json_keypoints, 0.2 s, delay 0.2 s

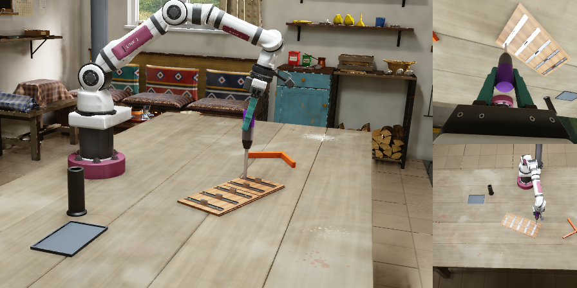R 437 85 933, -24 -5 -97, 15 -99 1, 33. Camera 752 -1339 1242, -26 93 -25, 96 28 4
{"arm": {"points": [466.4, 90.2, 1049.8, 433.3, 111.0, 933.2, 441.4, 58.2, 933.7]}}

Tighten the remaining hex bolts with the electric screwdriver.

{"arm": {"points": [466.1, 89.8, 1045.3, 434.0, 106.2, 928.8, 440.6, 63.0, 929.1]}}
